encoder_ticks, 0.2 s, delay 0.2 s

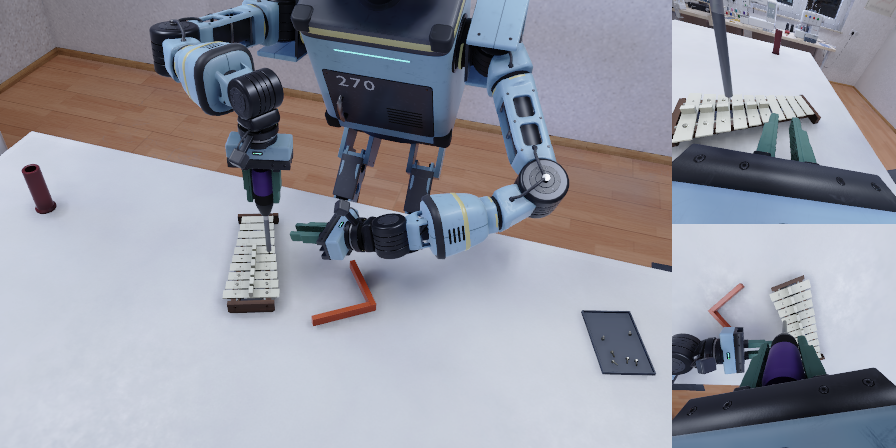R joints 128 20 -87 81 -84 95 -134, 566 -84 234, 4 0 -100, 26 -96 1, 38. L joints 88 31 -83 92 134 -32 101, 485 -52 79, -5 -96 -28, -100 6 -1, 17. Torso joints 378. Base. Camera 1372 341 965, -70 -25 -67, -33 94 0
3504,2279,1057,2974,1087,3134,526,38,3045,2403,1108,3099,3577,1683,3194,17,378,0,0,2048

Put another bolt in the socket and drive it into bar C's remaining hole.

3486,2237,1046,2754,1055,3124,345,1,3246,2223,923,3013,3451,1663,3421,0,379,0,0,2048
